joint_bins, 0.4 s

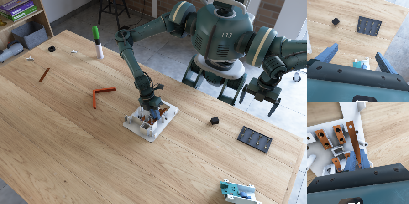R joints 75 39 -89 97 -90 64 -124, 467 -84 55, 0 39 -92, 1 92 39, 15. L joints -11 118 25 125 119 -84 42, 329 311 266, 0 0 -100, 0 100 0, 110. Torso joints 337. Base. Camera 1104 341 1027, -55 -38 -75, -57 82 0

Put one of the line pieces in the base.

139 107 115 120 112 152 150 1 128 128 128 128 128 128 128 255 128 128 128 128
